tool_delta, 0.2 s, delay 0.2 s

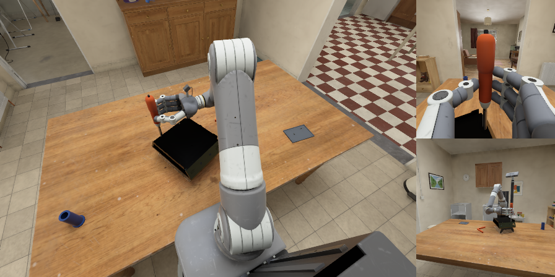R -209 501 518, -90 -2 -43, -43 4 90, 22, tips 0 -24 175, 30 21 178, 0 21 178, -30 22 178. Base. Camera 776, 0 79 62, 100 0 0

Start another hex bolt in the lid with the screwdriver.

R520500501500500500485t500523491i500487495m500487496r500487495 B500500500
